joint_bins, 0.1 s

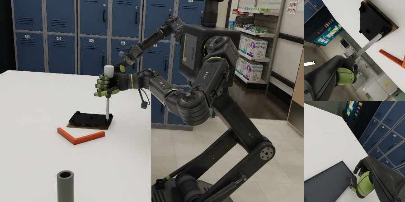R joints 32 102 -65 117 32 -49 112, 361 -535 41, 17 6 -98, 55 -83 4, 0, tips 17 36 106, 19 59 108, 7 44 74, -10 40 66, -21 39 59. L joints 50 47 -74 129 -20 -72 -14, 521 166 175, 86 51 -5, -49 85 17, 0, tips 35 -63 103, 20 -37 69, 5 -36 69, -9 -31 66, -22 -29 64. Torso joints 349. Base. Camera 553 1269 507, -22 -92 -31, -98 21 7

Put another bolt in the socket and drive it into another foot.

128 128 128 128 128 128 128 2 128 128 128 128 128 128 128 128 128 128 128 128 128 128 128 127 128 128 128 127 128 128 0 128 128 128 128 128 128 128 128 128 128 128 128 128 128 128 128 128 128 128
